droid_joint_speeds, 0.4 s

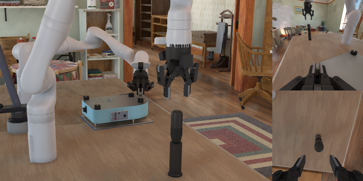R joints -38 24 -3 82 1 74 133, 442 -606 278, 0 0 -100, 99 14 0, 62. L joints -21 85 -67 74 -4 56 103, 537 -19 133, -33 -90 -30, -94 34 0, 8. Camera -65 -1671 565, 32 92 -24, 94 -33 1

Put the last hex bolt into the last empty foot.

[0.00, 0.00, 0.00, 0.00, 0.00, 0.00, 0.00, 0.27, 0.00, 0.02, 0.01, -0.02, 0.01, 0.01, 0.01, 0.93]
